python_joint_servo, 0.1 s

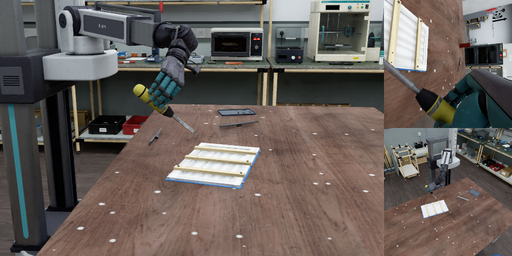R joints 41 85 97 -50 -68 23, 425 -520 926, -58 -25 -77, 41 -91 -2, 28, tips 15 22 122, 20 66 123, 4 66 123, -13 65 120, -28 61 108. Torso joints 645. Base. Camera 617 -1675 1165, -8 96 -26, 100 8 0
arm.servo_j([0.708, 1.481, 0.097, -0.870, -1.188, 0.410])
arm.gripper.move(0.028)
arm.move_thumb(0.015, 0.022, 0.122)
arm.move_index(0.020, 0.066, 0.123)
arm.move_middle(0.004, 0.066, 0.123)
arm.move_ring(-0.013, 0.065, 0.120)
arm.move_little(-0.028, 0.061, 0.108)
torso.move(0.645)
base.move(0.000, 0.000, 0.000)

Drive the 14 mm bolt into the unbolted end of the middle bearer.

arm.servo_j([0.718, 1.482, 0.123, -0.928, -1.301, 0.456])
arm.gripper.move(0.013)
arm.move_thumb(0.015, 0.047, 0.114)
arm.move_index(0.020, 0.051, 0.119)
arm.move_middle(0.005, 0.057, 0.120)
arm.move_ring(-0.012, 0.062, 0.119)
arm.move_little(-0.027, 0.061, 0.108)
